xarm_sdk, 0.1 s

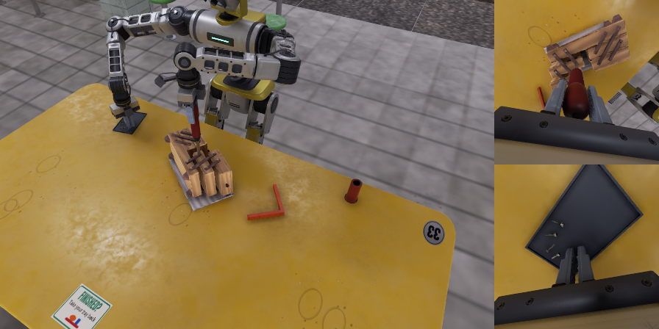R 359 -346 16, 0 0 -100, -92 38 0, 7. L 470 111 318, 1 -1 -100, -94 -34 0, 34. Base. Camera 1148 668 1008, -60 -32 -73, -47 88 0
right.set_servo_cartesian([358.6, -346.3, 15.5, -179.9, 0.0, -112.5])
right.set_gripper_position(50)
left.set_servo_cartesian([470.2, 111.0, 318.1, -179.7, -0.7, -69.9])
left.set_gripper_position(266)
base.move(0.0, 0.0, 0.0)

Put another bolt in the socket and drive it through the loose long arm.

right.set_servo_cartesian([356.0, -350.0, 16.5, -180.0, 0.0, -112.6])
right.set_gripper_position(53)
left.set_servo_cartesian([470.2, 111.0, 319.1, -179.9, -0.7, -70.1])
left.set_gripper_position(3)
base.move(0.1, 0.0, 0.0)
